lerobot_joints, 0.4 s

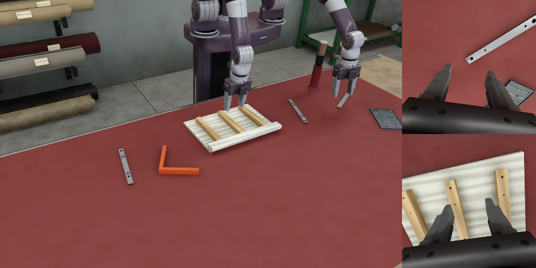R joints 10 28 41 82 -2 37 -7, 423 -257 835, -14 0 -99, 2 100 0, 56. L joints 1 34 55 43 -2 46 -15, 549 203 838, 5 3 -100, 28 96 5, 60. Torso joints 688. Base. Camera 1402 -952 1543, -71 40 -58, 48 88 1
{"right_j1.pos": 9.9, "right_j2.pos": 28.0, "right_j3.pos": 40.5, "right_j4.pos": 82.3, "right_j5.pos": -2.3, "right_j6.pos": 36.8, "right_j7.pos": -7.0, "right_grip.pos": 60, "left_j1.pos": 0.9, "left_j2.pos": 33.7, "left_j3.pos": 54.8, "left_j4.pos": 42.5, "left_j5.pos": -2.5, "left_j6.pos": 45.7, "left_j7.pos": -15.5, "left_grip.pos": 64, "t1.pos": 687.9, "forward.pos": 0.0, "left.pos": 0.0, "turn_left.pos": 0.0}

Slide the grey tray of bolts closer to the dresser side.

{"right_j1.pos": 9.9, "right_j2.pos": 28.0, "right_j3.pos": 40.5, "right_j4.pos": 82.3, "right_j5.pos": -2.3, "right_j6.pos": 36.8, "right_j7.pos": -7.0, "right_grip.pos": 60, "left_j1.pos": 4.6, "left_j2.pos": 51.7, "left_j3.pos": 40.4, "left_j4.pos": 29.0, "left_j5.pos": -3.6, "left_j6.pos": 46.4, "left_j7.pos": -29.6, "left_grip.pos": 64, "t1.pos": 687.8, "forward.pos": 0.0, "left.pos": 0.1, "turn_left.pos": 0.0}
